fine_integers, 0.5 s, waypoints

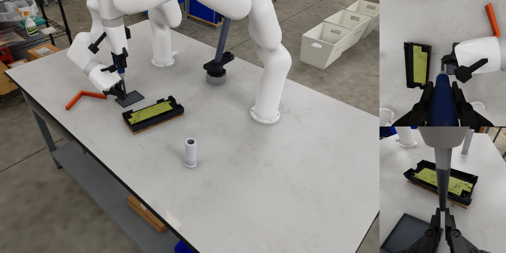R 459 -149 72, -22 82 -53, 97 26 0, 8. L 453 -125 242, -1 0 -100, -8 -100 1, 34. Camera 1011 800 818, -54 -52 -66, -70 72 0
45917,-14860,7241,-13582,-17644,-7538,802,45314,-12466,24205,31337,-1300,-128,3364

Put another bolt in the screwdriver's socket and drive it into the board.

45912,-14863,7246,-13568,-17634,-7561,900,45908,-10478,25412,31366,303,-120,0
